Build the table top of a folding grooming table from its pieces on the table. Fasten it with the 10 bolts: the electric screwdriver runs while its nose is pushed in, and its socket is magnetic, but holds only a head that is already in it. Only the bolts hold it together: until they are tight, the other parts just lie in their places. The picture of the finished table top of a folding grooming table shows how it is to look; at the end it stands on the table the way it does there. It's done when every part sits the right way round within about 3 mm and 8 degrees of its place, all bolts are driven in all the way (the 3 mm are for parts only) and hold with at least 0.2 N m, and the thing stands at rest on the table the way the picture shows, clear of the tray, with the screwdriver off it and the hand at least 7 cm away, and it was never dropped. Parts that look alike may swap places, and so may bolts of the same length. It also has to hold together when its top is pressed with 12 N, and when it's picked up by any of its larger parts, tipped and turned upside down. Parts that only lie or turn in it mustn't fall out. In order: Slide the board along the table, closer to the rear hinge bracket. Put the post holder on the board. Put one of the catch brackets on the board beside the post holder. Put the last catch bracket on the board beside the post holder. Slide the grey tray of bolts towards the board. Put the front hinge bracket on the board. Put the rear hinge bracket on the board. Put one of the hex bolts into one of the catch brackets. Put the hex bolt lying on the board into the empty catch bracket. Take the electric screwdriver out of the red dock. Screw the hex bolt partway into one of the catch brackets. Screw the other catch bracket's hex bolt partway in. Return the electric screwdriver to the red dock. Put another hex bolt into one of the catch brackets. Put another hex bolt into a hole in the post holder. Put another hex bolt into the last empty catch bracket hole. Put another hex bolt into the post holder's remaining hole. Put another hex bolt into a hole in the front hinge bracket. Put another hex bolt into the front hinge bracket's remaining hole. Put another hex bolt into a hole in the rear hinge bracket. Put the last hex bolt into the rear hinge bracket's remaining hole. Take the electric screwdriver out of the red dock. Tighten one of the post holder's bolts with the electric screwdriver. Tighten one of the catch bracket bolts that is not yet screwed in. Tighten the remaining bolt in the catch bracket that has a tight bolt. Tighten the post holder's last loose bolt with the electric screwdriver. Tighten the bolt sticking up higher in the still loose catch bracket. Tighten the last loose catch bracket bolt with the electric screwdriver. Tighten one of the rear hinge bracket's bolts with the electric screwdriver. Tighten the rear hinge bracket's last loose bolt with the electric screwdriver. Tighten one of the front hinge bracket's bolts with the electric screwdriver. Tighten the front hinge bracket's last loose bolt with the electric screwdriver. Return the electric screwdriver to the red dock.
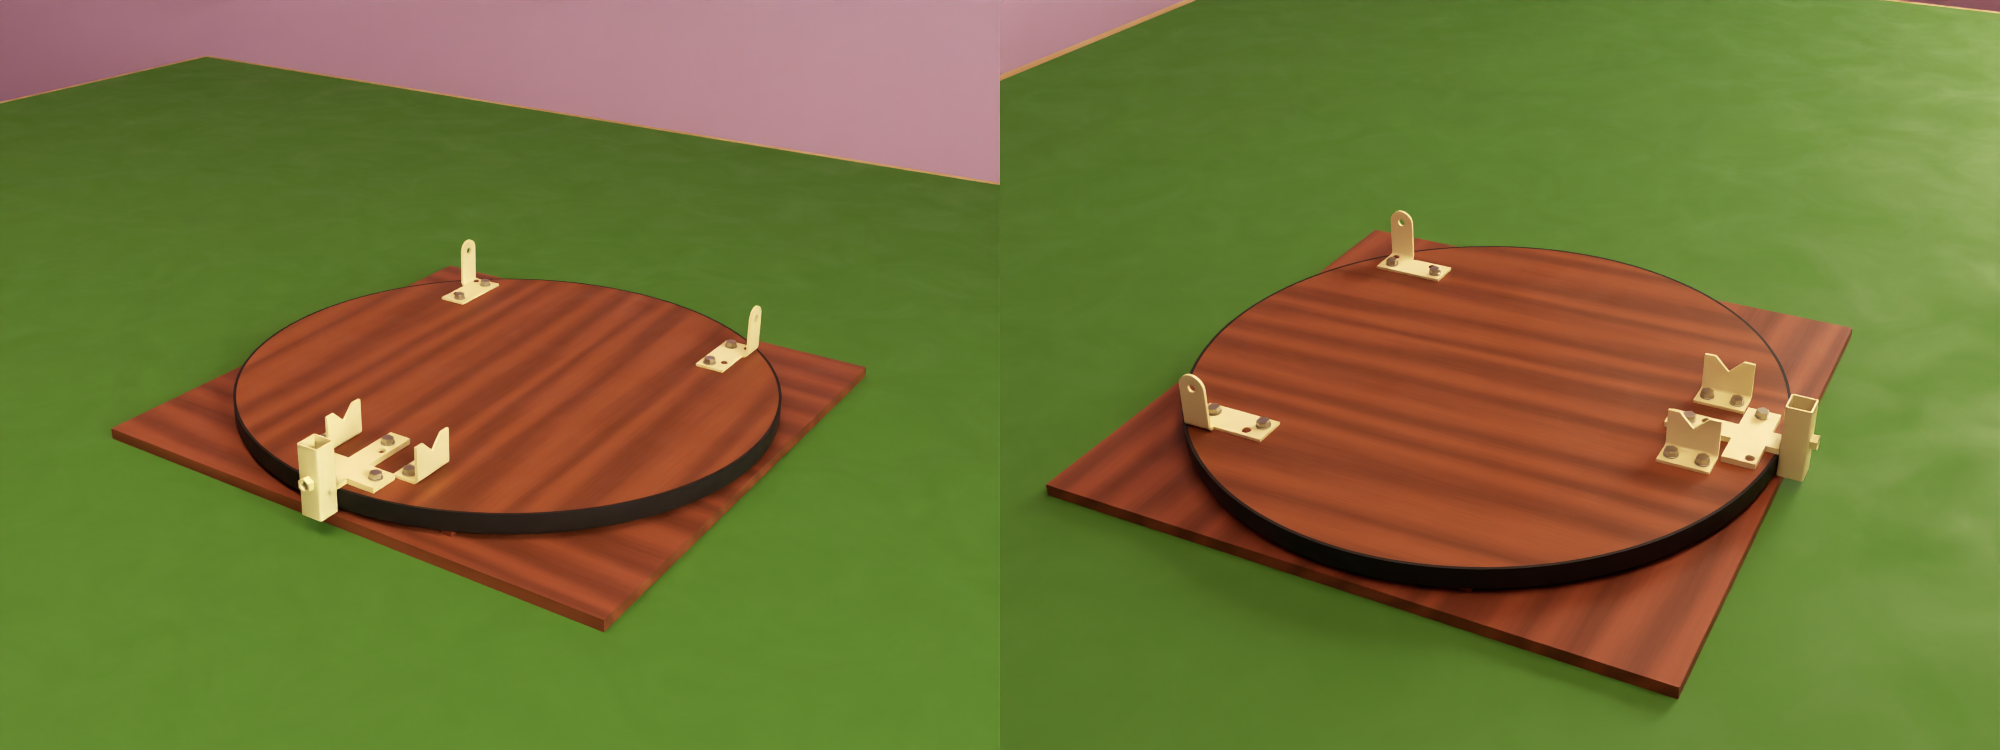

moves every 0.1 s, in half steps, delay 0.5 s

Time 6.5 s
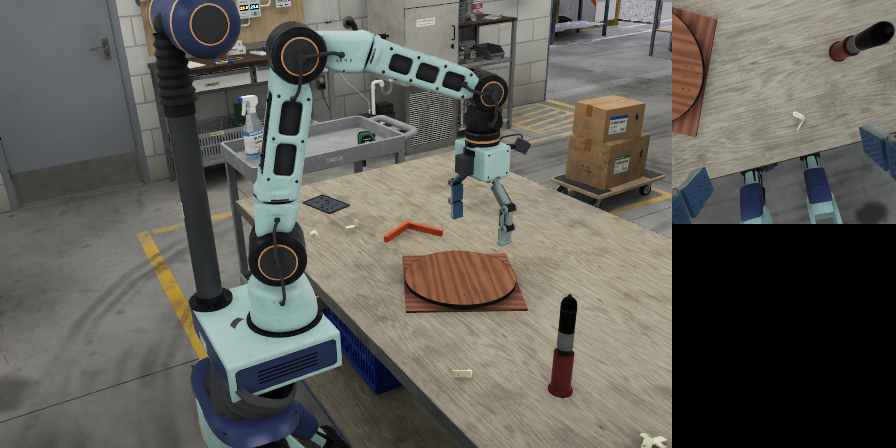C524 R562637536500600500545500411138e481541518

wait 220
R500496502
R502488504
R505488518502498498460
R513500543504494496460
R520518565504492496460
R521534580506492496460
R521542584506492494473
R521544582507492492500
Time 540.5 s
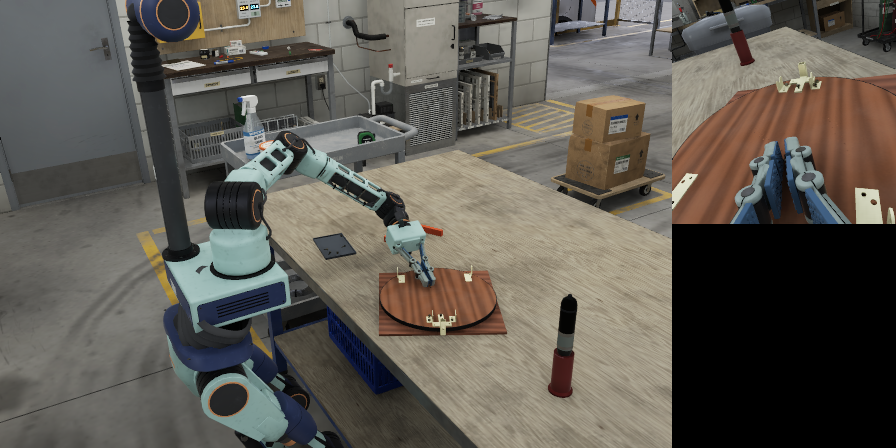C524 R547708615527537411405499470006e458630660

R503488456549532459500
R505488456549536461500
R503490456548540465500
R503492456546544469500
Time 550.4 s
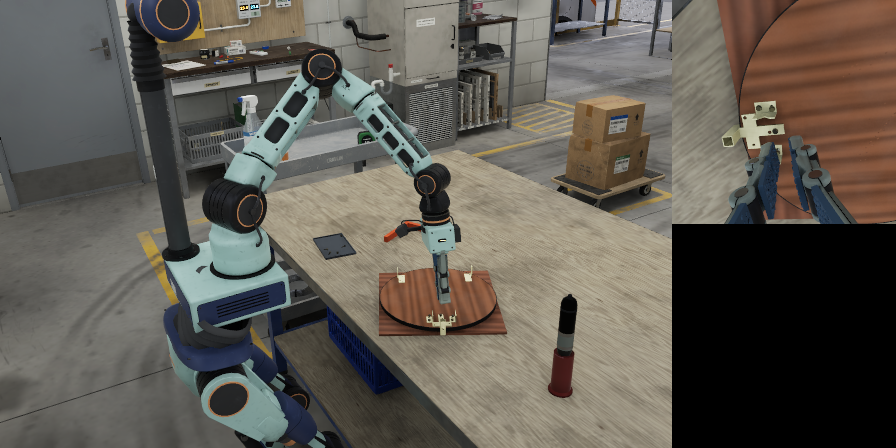C524 R552697580508599490486511598014e486569617

R462502558497424508500
R462502560497422508500
R462504558497422510500
R462504558499424508500
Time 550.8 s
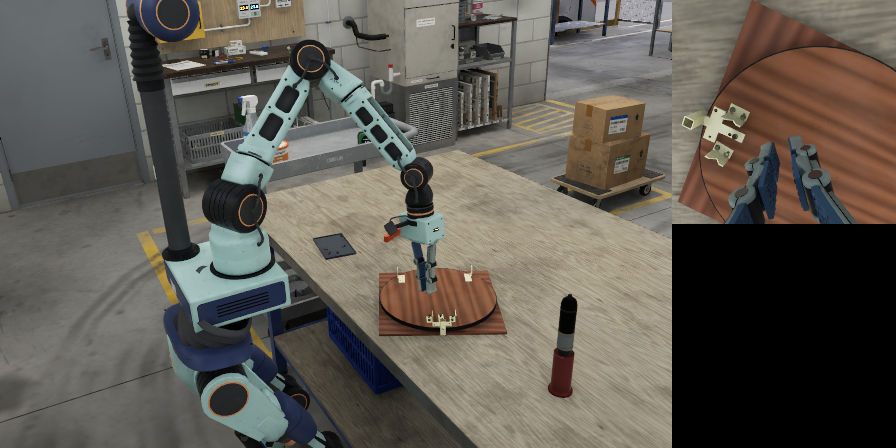C524 R543697592506599491434511575014e480564616

R462504560499422508500
R462502558497422508500
R462502560497422508500
R462504558500424506500
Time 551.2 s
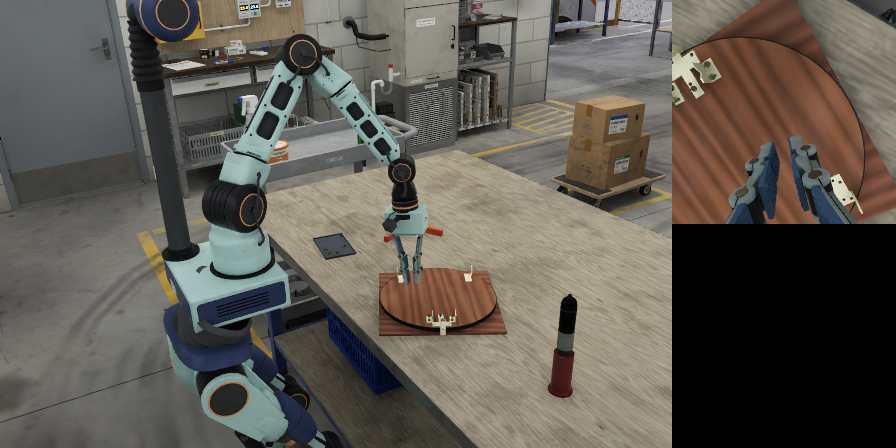C524 R535698605506599492403508524014e475560615

R462504560500422506500
R462504558500424506500
R462502560500422506500
R462502560500422506500
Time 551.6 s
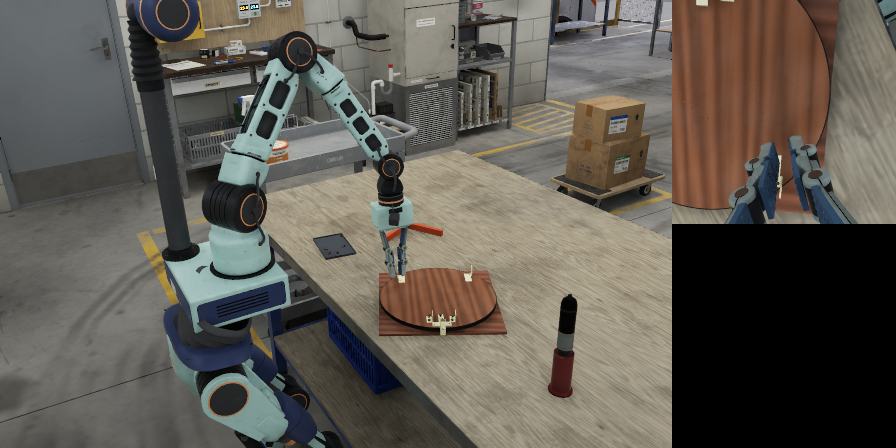C524 R526699618504600493406502466014e471558614

R464502560500422506500
R464504560500422506500
R462504560502422506500
R462504558502422504500
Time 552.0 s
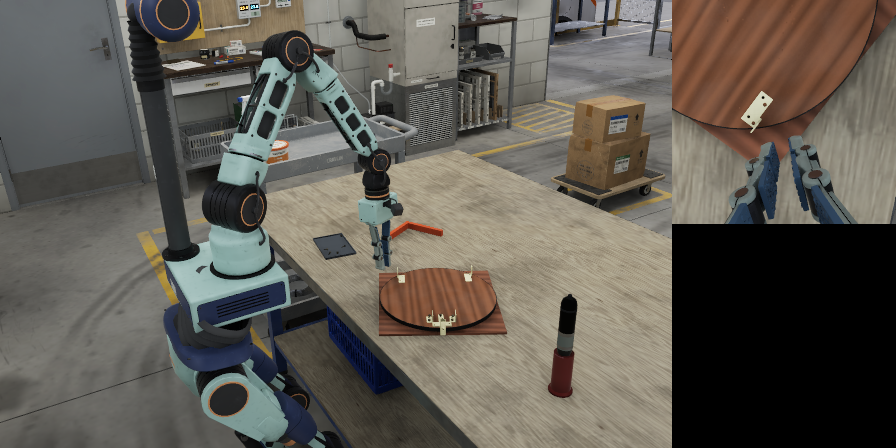C524 R518700630504600494440498420014e469557614

R462504558502422504500
R460504560500422504500
R462504558500422504500
R462504560502422504500
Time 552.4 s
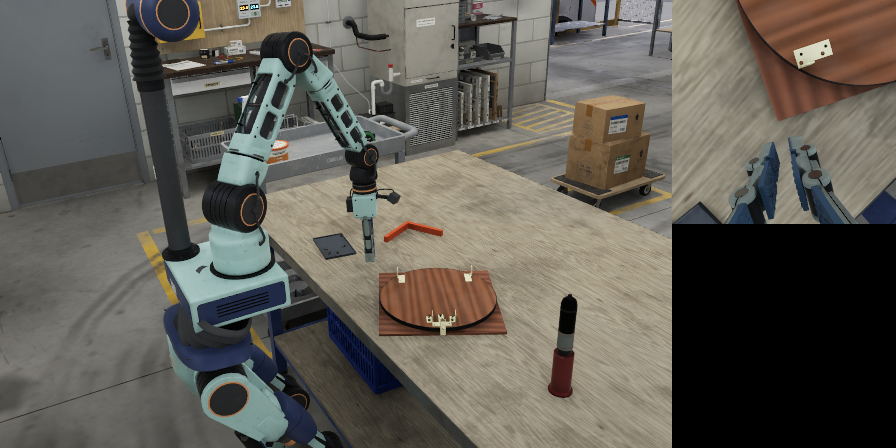C524 R509700643503600495496495400014e469557615

R462506558502422504500
R462504558502422502500
R464502554502426502500
R467502548502434502500
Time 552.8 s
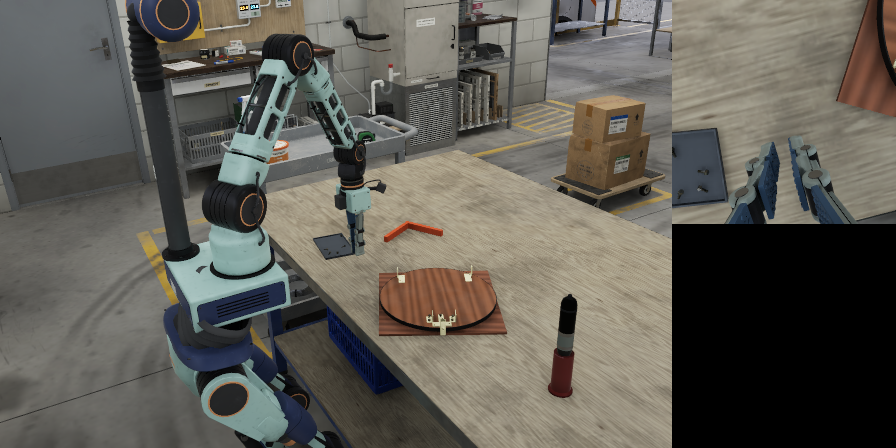C524 R501701655503600497552496415014e469558617

R478502535502454502500
R487502521502472502500
R495500510502488500500
hold
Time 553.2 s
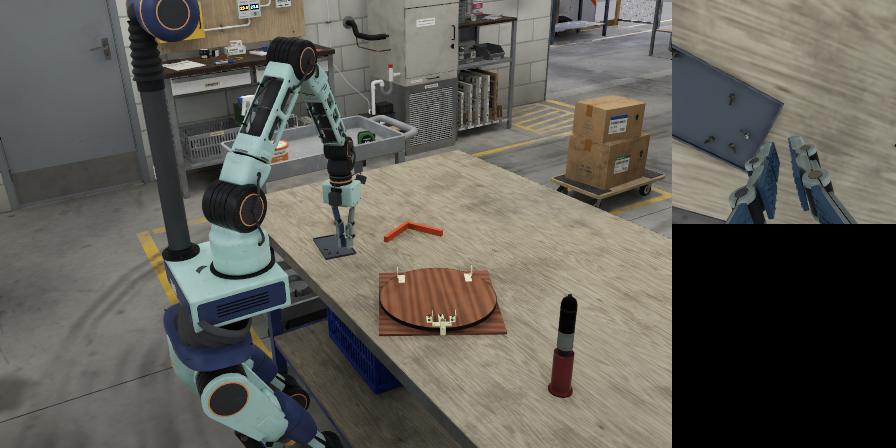C524 R494702667502600498591498458014e471561620

hold
hold
hold
hold
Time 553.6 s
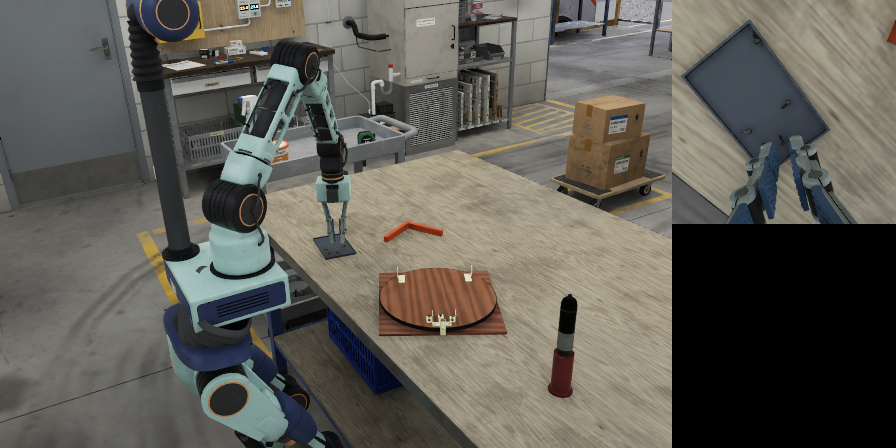C524 R488702675501600499600499494014e473564622

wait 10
R500500500500500500496
R500506500
R500516500
R500526500
R502536500500498500500
R502534500
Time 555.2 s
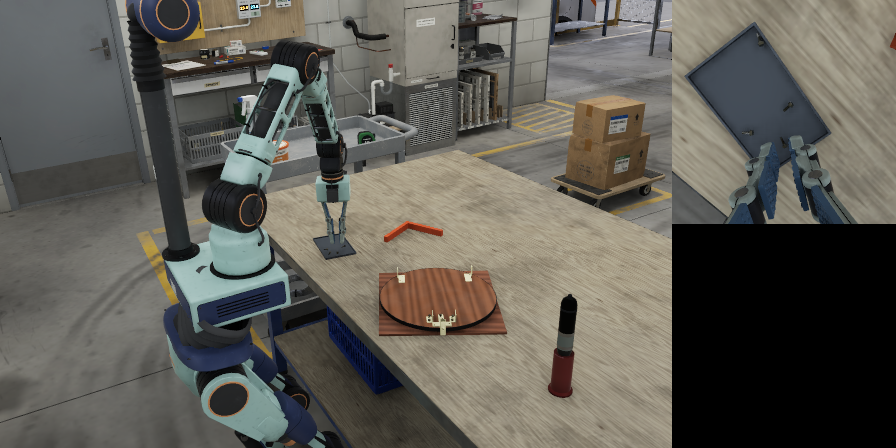C524 R488702676501600500600499495014e473564622

R500526500
R500512502
R500506500
R500504500
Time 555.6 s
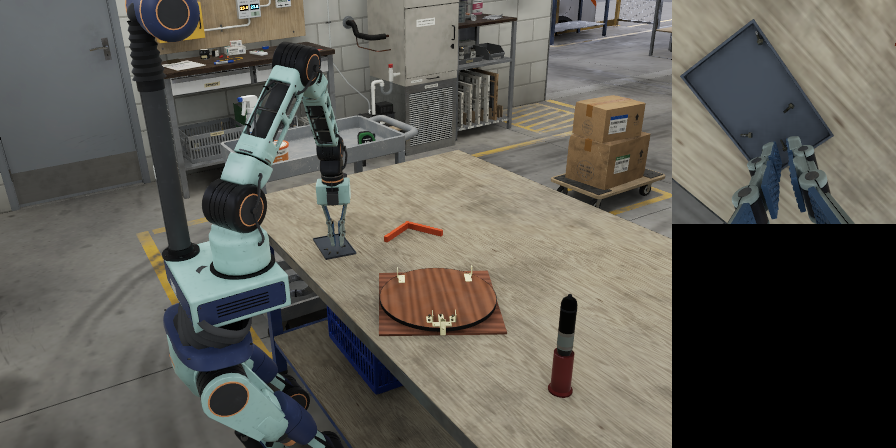C524 R488705676501600500600499495010e473565624

hold
R500502500500500500495
R500502500500500500495
R500502500500500500492
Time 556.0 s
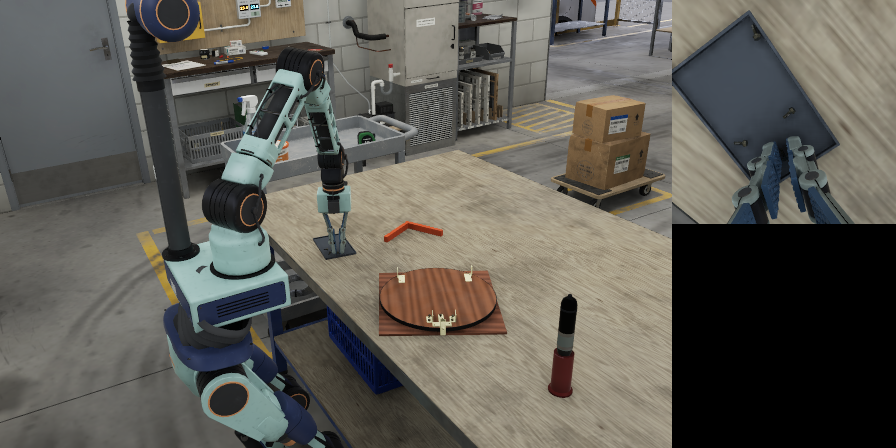C524 R489711676501600500600499496010e475569627

hold
hold
hold
hold
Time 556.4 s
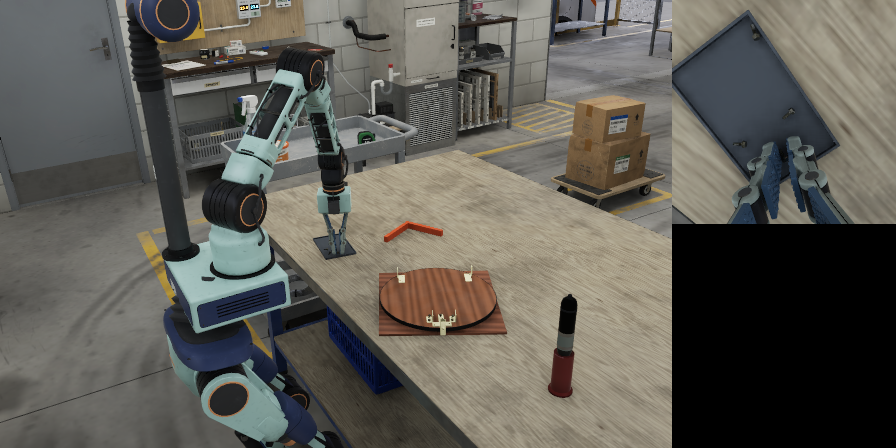C524 R489711676501600500600499496007e475569627

hold
hold
hold
hold
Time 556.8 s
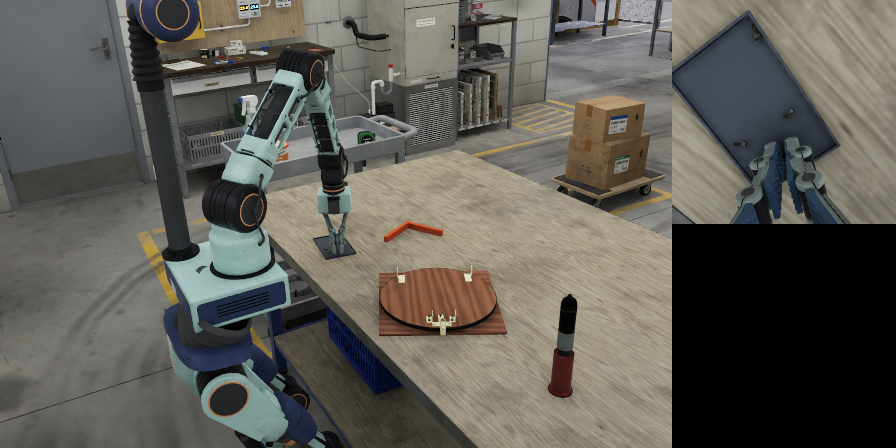C524 R489711676501600500600499496006e475569627

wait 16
R500496500
R500486500
R500470500
R500452500500502500500
R511448489500518500500
R530456468500542502500
R545468453500562502500
R552482447500572502500
R552490445498576500500
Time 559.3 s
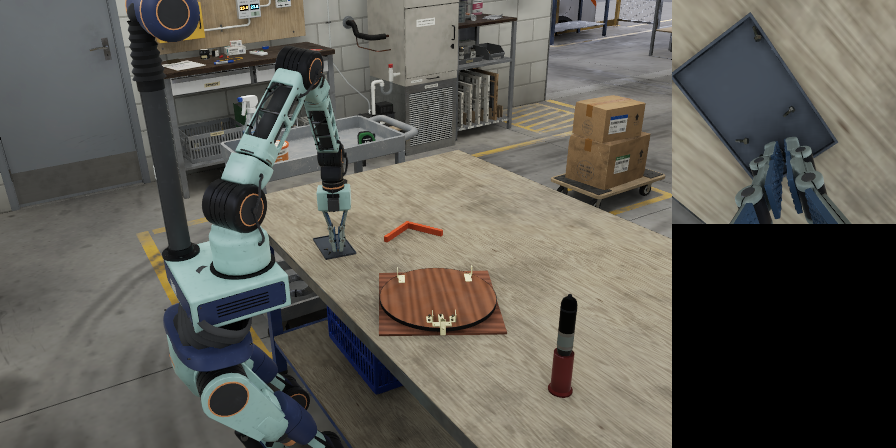C524 R489708676501600500600499496006e474567625

R552490445498576500500
R552492443498576500500
R554494441500576500500
R552494443500576498500
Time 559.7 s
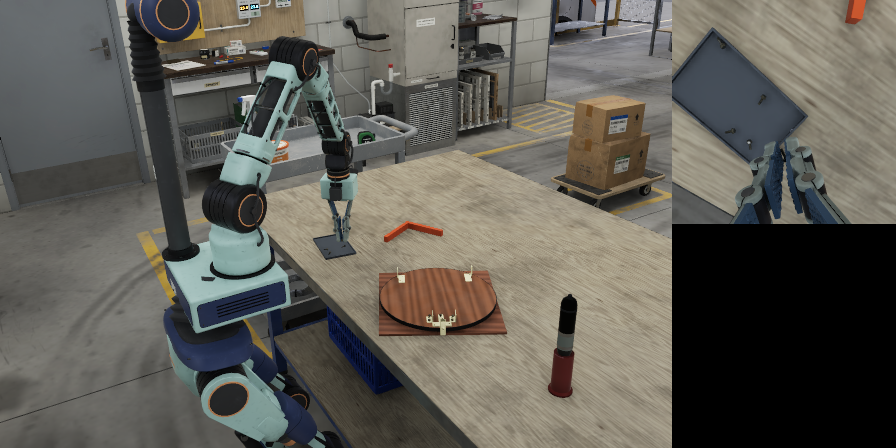C524 R494699670501600501595500469006e472560618

R550496445498576500500
R552500445498576500500
R554504441498576500500
R552504441500576498500
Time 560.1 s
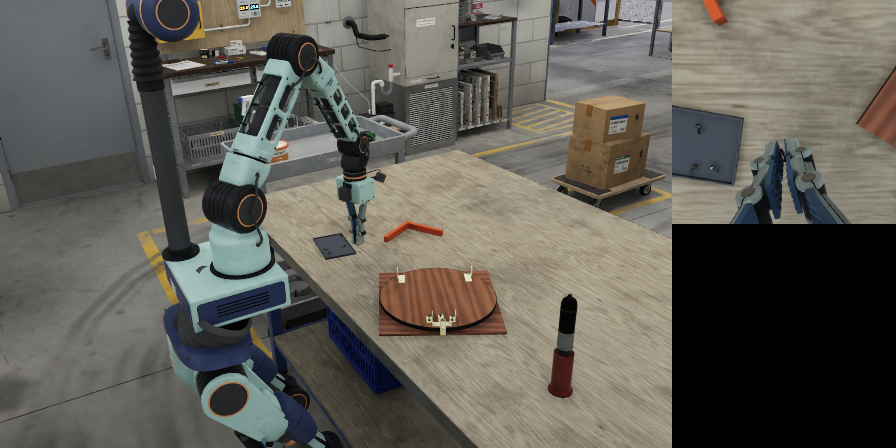C524 R505696658500600500562500422006e472558613

R552504443500576498500
R552506441500576500500
R552508443500576500500
R554510445498576500500
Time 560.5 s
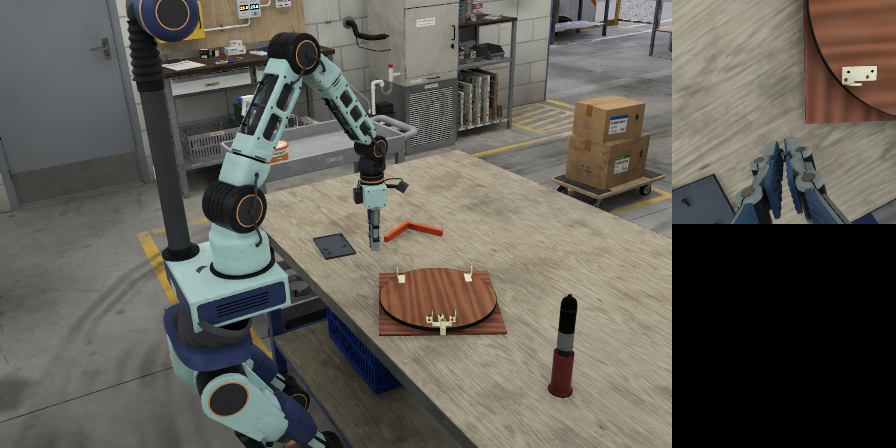C524 R516696646500600499510499400006e474557611

R554512445498576500500
R550514445500574498500
R550514441500576498500
R548518447500570498500
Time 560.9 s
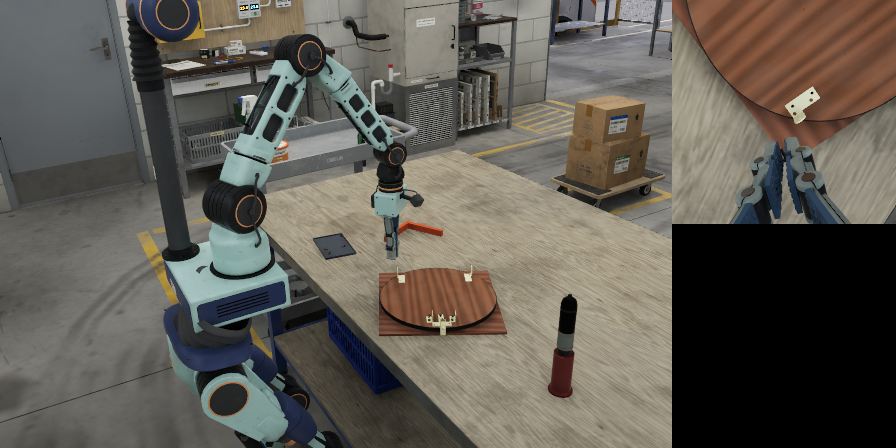C524 R527697634500600500453499411006e477558610

R541526455498560500500
R528530468498542500500
R513528485
R502522496500504498500
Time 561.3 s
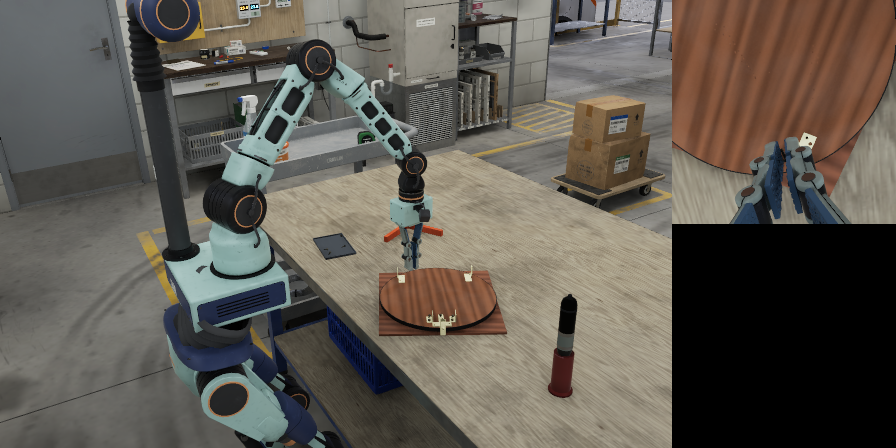C524 R539699622499600500413499451006e483562610

R498512502
R500506502
hold
R500502500500500500514
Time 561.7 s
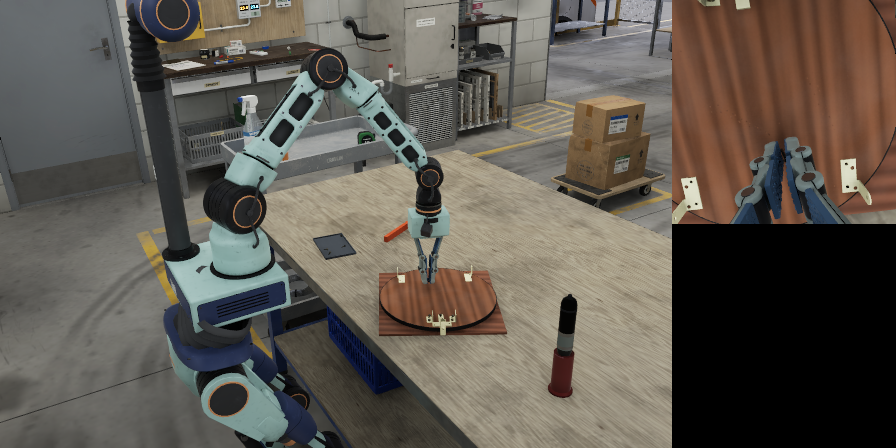C524 R547704612499600500400498494006e490568611

R500502500500500500508
hold
hold
R498500502498498500500
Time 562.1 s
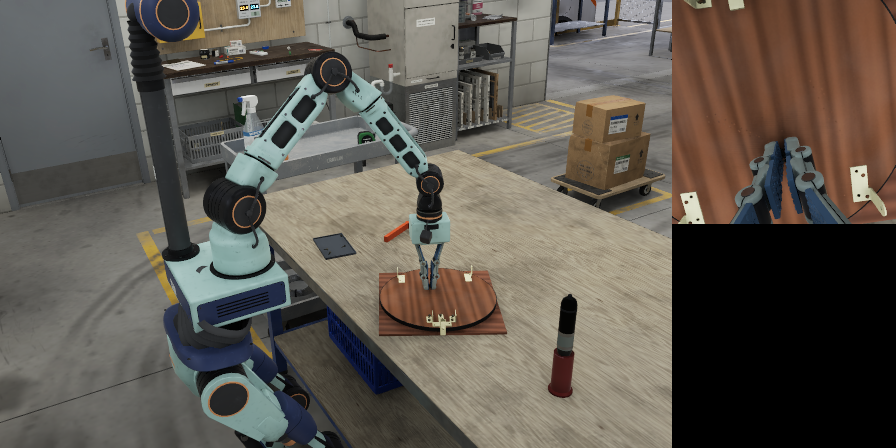C524 R548707612500600500400500496006e491570612

R498494502492496499500
R498488504476490496500
R500484506454482491500
R499486510441476488500
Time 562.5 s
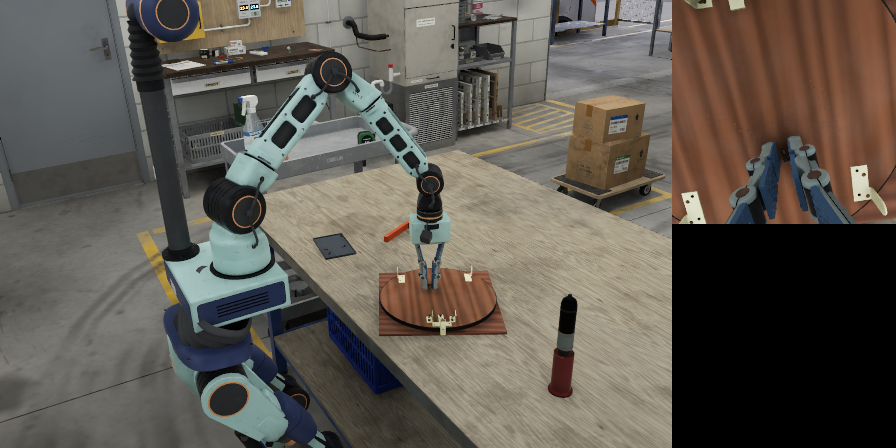C524 R548707612500600500400500496014e491570612

R499488510435474488500
R502490506443478490500
R502494506456486493500
R502496502474492496500
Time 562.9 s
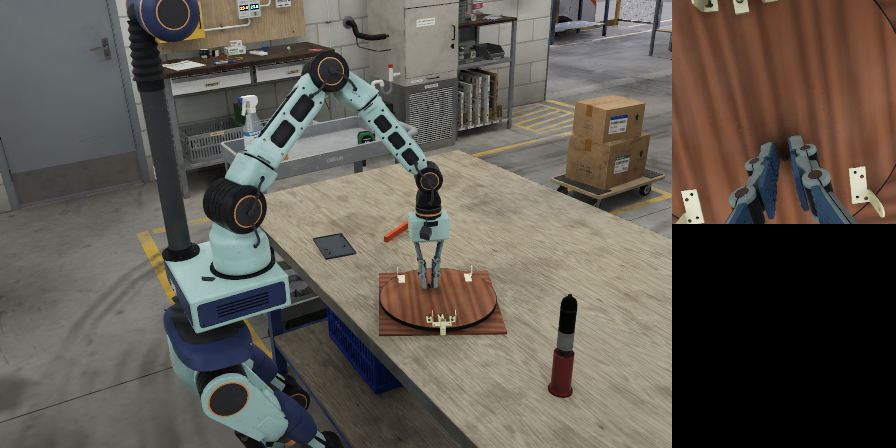C524 R548706612501600492400500493014e488570617

R500498500488496497500
hold
hold
hold
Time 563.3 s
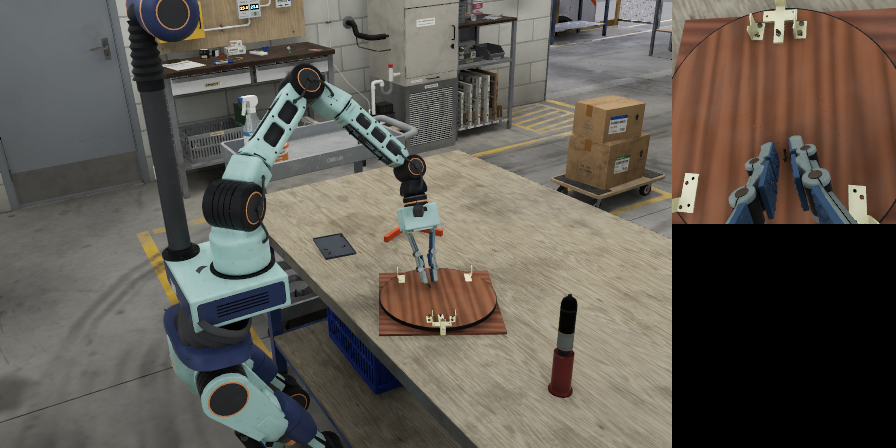C524 R547703613513587453403501475014e472584641

hold
hold
hold
hold
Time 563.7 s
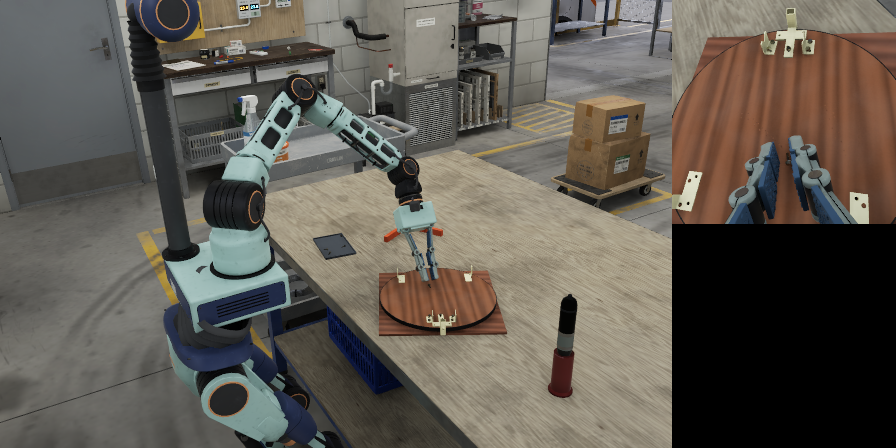C524 R548703614516581443404500472014e468590647

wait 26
R500500500498500500500
R500502502492500499500
R500504504484502497500
R498506504468504492500
R498508504455506489500
R497514508443504486500
R497516508441504484500
R498518504457504487500
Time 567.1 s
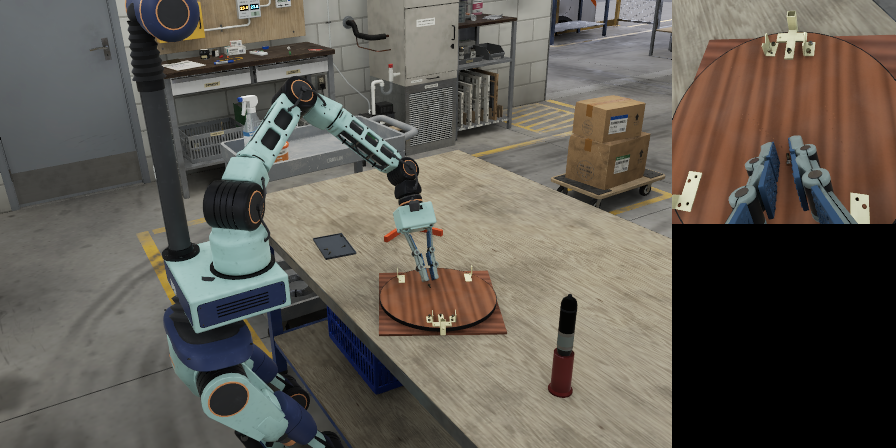C524 R548703614517578440404499472014e468591648

R500516500478502493500
R500510498492500497500
hold
R500502500
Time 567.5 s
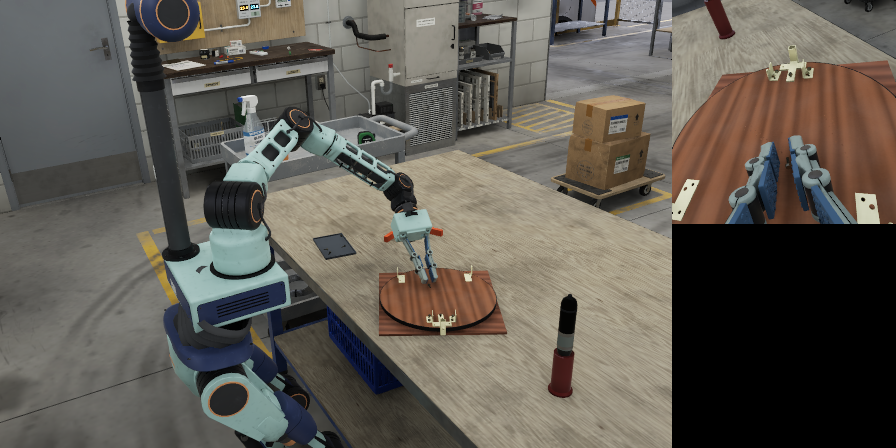C524 R547705615520552417403498476014e464613657

hold
hold
hold
hold
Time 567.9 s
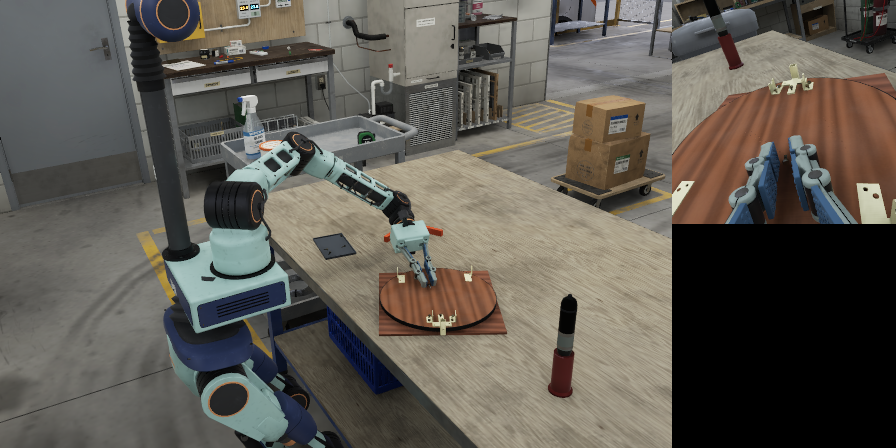C524 R547708615521537409403499478014e464630659

hold
hold
hold
hold
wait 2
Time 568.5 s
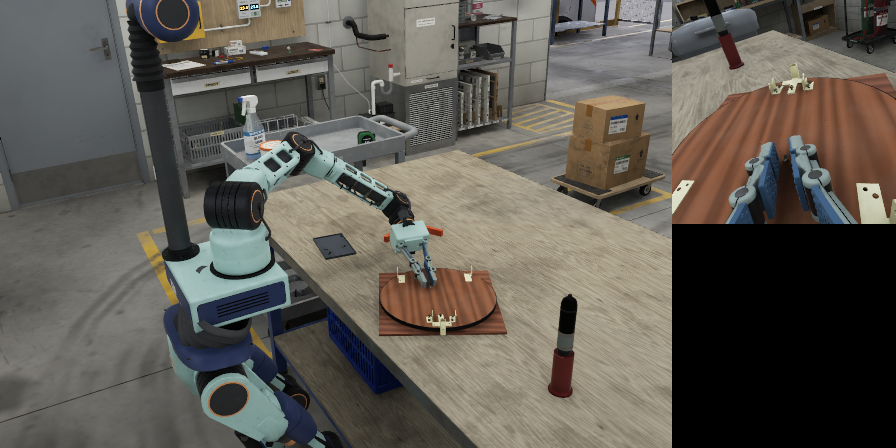C524 R547708615521537409403499477014e464630659

hold
hold
hold
hold
hold
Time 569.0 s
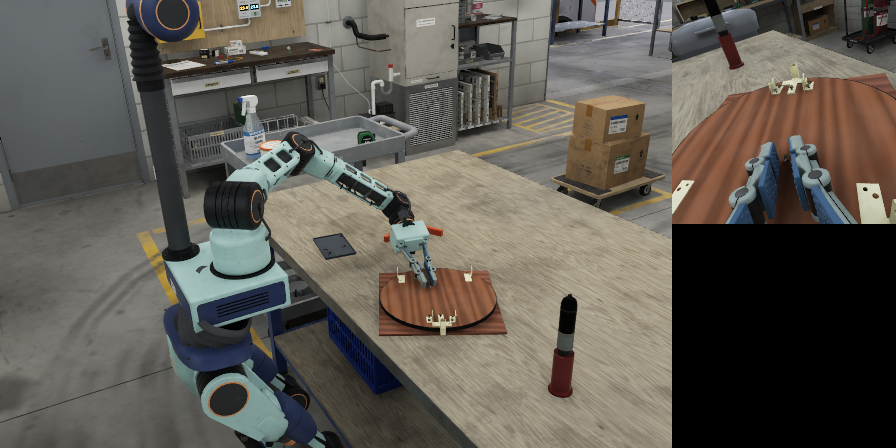C524 R547708615521537409403499477014e464630659

hold
hold
hold
hold
hold
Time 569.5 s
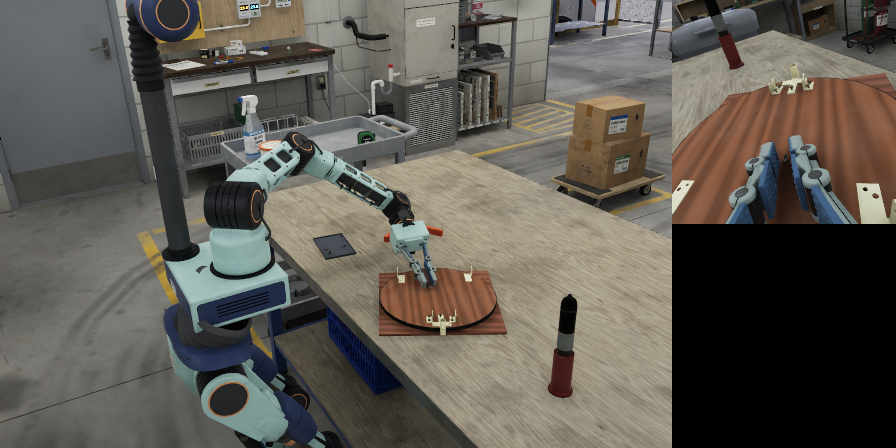C524 R547708615521537409403499477014e464630659

hold
hold
hold
hold
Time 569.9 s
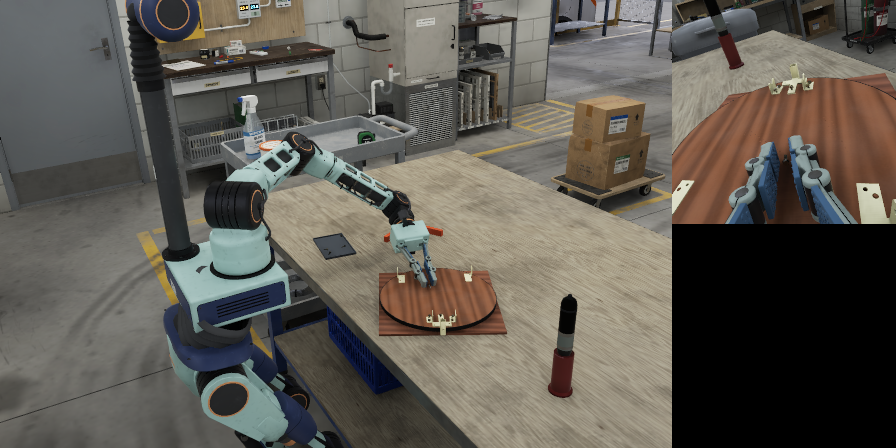C524 R547708615521537409403499477014e464630659

hold
hold
R500502500500500500493
R500502500500500500493
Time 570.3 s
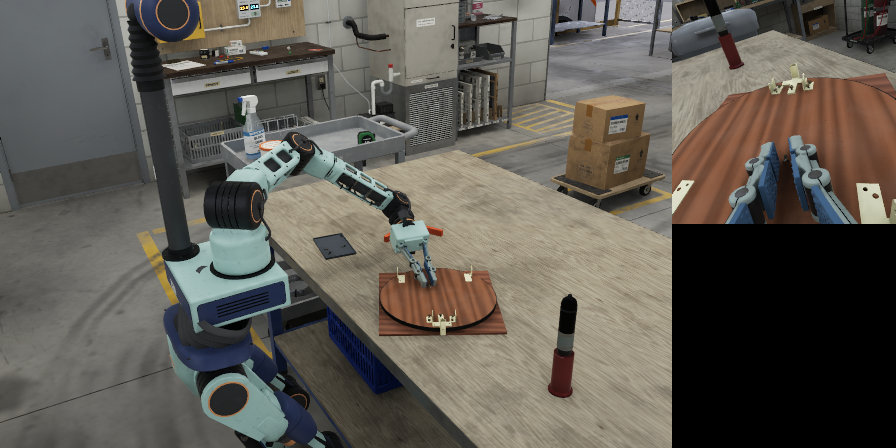C524 R547708615521537409403499477014e464630659

R500502500500500500486
hold
hold
hold
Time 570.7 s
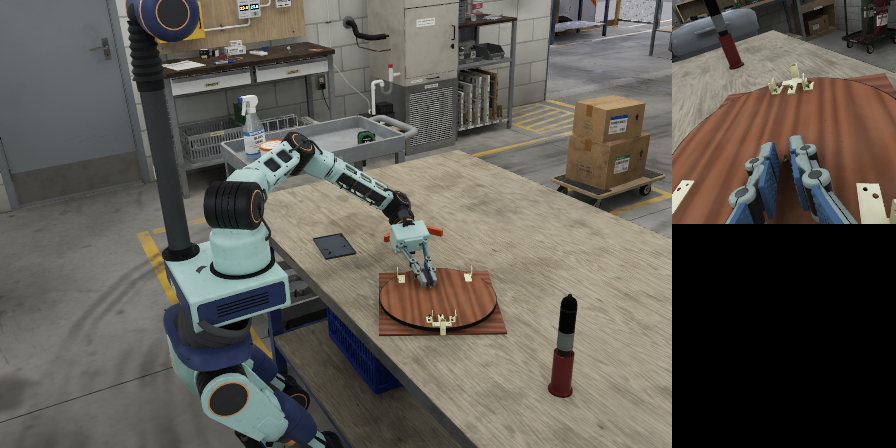C524 R547708615521537409403499477014e464630659

hold
hold
hold
hold
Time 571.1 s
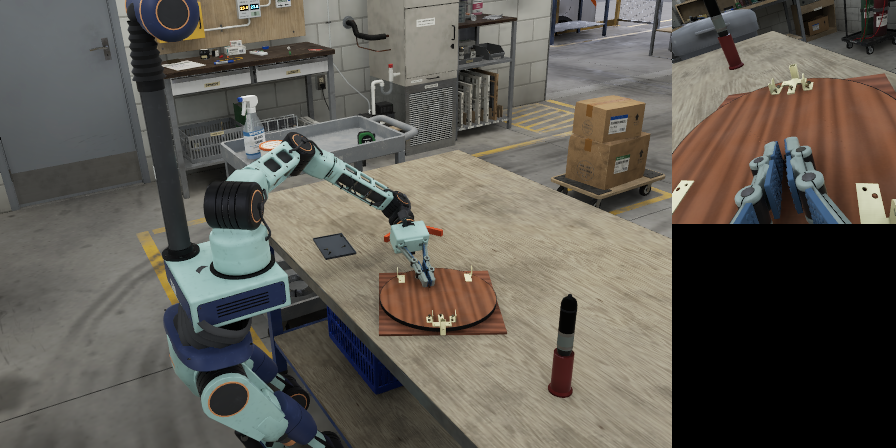C524 R547708615520537409403499478006e464631659

hold
hold
hold
hold
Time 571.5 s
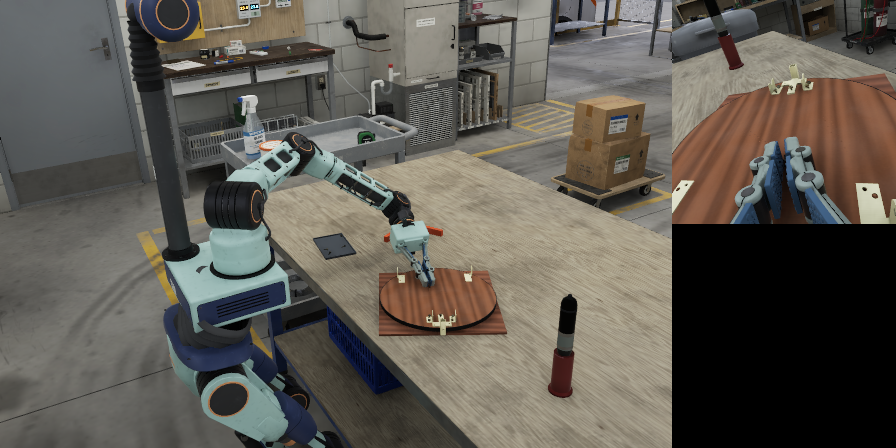C524 R547708615520537409403499478006e464631659

hold
hold
hold
hold
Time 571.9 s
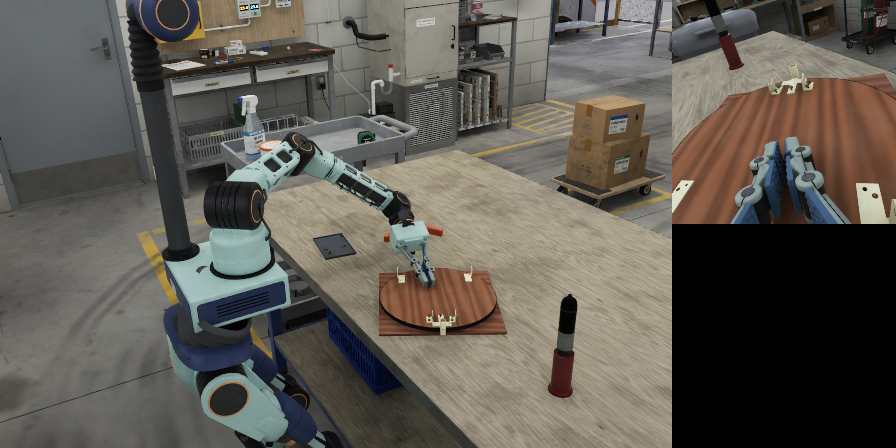C524 R547708615520537409403499478006e464631659

hold
hold
hold
hold
hold
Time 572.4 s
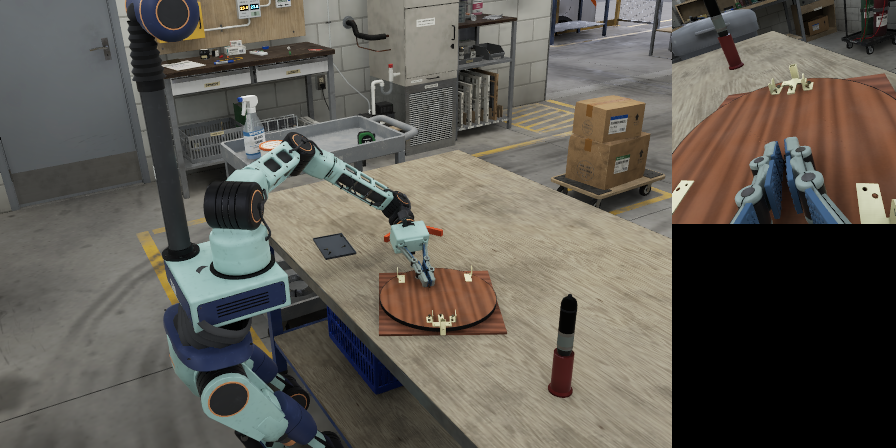C524 R547708615520537409403499478006e464631659

hold
R502496498502498504500
R502488494503494512500
R501482486504486528500
